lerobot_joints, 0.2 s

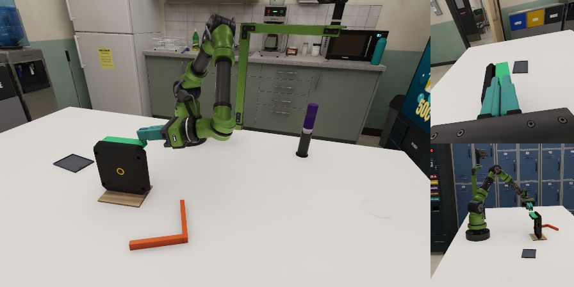R joints -54 38 -27 104 -85 106 -76, 372 20 190, 9 -98 -20, -100 -9 -1, 5. Camera 877 353 468, -86 -22 -47, -26 96 3
{"j1.pos": -54.4, "j2.pos": 38.4, "j3.pos": -27.1, "j4.pos": 104.4, "j5.pos": -85.0, "j6.pos": 106.4, "j7.pos": -75.8, "grip.pos": 6}

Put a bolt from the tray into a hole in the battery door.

{"j1.pos": -52.2, "j2.pos": 36.2, "j3.pos": -24.7, "j4.pos": 104.5, "j5.pos": -85.3, "j6.pos": 106.4, "j7.pos": -76.2, "grip.pos": 6}
